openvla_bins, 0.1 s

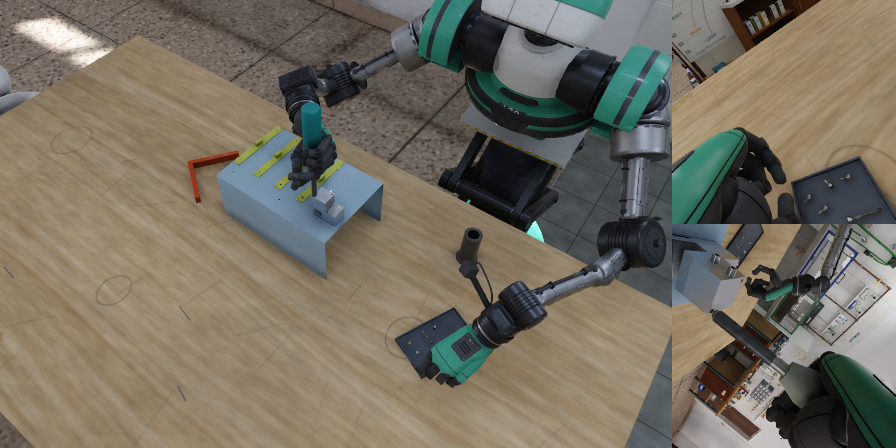R -70 -76 973, -45 76 -46, 89 43 -16, 0, tips 16 49 120, 24 46 124, 5 37 119, -10 39 73, -22 37 71. L 187 260 1029, -12 46 88, 81 -46 36, 3, tips 18 -34 106, 18 -60 108, 6 -44 74, -10 -40 66, -22 -39 59. Base. Camera 1013, -1 -62 -78

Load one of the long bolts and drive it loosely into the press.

128 126 126 128 128 128 0 128 128 128 128 128 128 128 128 128 128 128 128 128 128 128 128 128 128 128 128 128 6 128 128 128 128 128 128 128 128 128 128 128 128 128 128 128 128 128 128
